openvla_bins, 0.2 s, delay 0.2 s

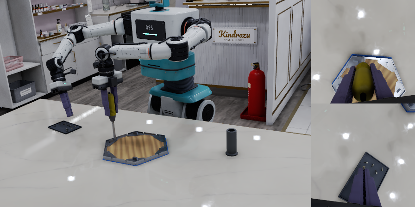R -423 53 1909, 30 95 -1, -30 8 -95, 2. L -190 34 1670, 8 94 34, 69 -29 66, 34. Base. Camera 721, -7 -94 -34

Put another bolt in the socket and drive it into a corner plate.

140 120 142 113 158 105 0 128 128 128 127 118 124 48 128 128 128
